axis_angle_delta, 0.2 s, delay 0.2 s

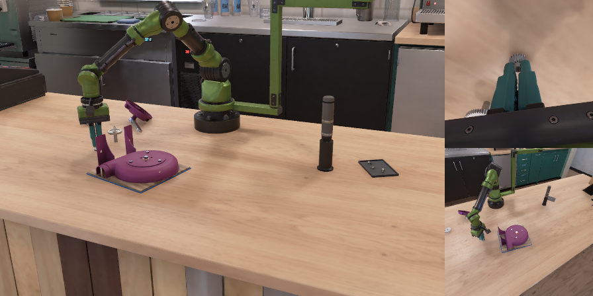R 375 -255 32, 0 0 -100, 71 -71 0, 8. Camera 1647 826 614, -84 -41 -36, -43 90 -2

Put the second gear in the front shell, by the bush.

position: 0.4 0.5 3.2; rotation: 0.01 -0.01 1.00 4.8; gripper: 0.5
